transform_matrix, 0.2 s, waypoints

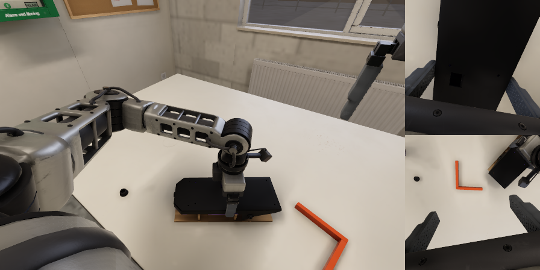R 399 -59 374, 0 0 -100, 0 100 0, 110. L 374 148 59, 0 0 -100, -81 -58 0, 105. Base. Head 35 40. Camera 110 49 503, 63 44 -64, 57 -82 0
right matrix: -1.000 0.002 0.000 0.399 0.002 1.000 0.001 -0.059 0.000 0.001 -1.000 0.374; gripper: 0.110
left matrix: 0.580 -0.815 -0.002 0.374 -0.815 -0.580 -0.004 0.148 0.002 0.004 -1.000 0.059; gripper: 0.105
base: 0.000 0.000 0.000
head: 0.610 0.697

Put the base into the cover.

right matrix: -1.000 0.002 0.001 0.399 0.002 1.000 0.001 -0.059 -0.001 0.001 -1.000 0.374
left matrix: 0.579 -0.815 -0.002 0.374 -0.815 -0.579 -0.003 0.148 0.001 0.004 -1.000 0.059; gripper: 0.090
head: 0.608 0.697
